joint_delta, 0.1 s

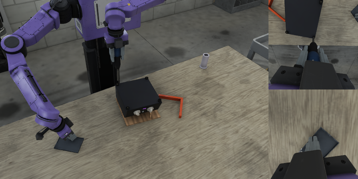R joints 67 65 87 76 -50 -78 -76, 493 -394 21, -7 34 -94, 98 19 0, 2. L joints 116 3 80 95 -35 -95 107, 373 -100 289, -1 0 -100, -16 -99 0, 34. Torso joints 766. Base. Camera 1193 -460 919, -64 35 -68, 48 88 1

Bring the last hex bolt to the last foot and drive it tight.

R510513499522495499517501 L494504497433519463451466
